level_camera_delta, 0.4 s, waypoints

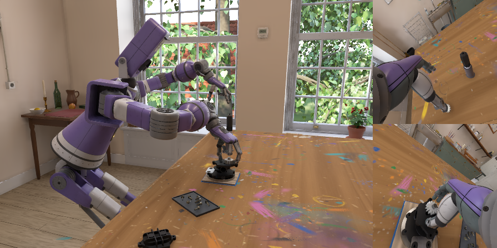R 167 411 1143, 2 100 -8, 79 -6 -61, 56, tips 15 9 124, 23 80 125, 7 81 125, -10 41 64. L 179 252 1657, 0 100 0, -96 0 26, 96, tips 15 11 123, 24 -102 125, 6 -104 125, -10 -40 65. Base. Camera 1256, 0 22 97, 100 1 0

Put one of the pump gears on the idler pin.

R496474495500500500498t500503500i500500500m500500500r500499502 L500500500t500500500i500498500m500500500r500499500 B500500500
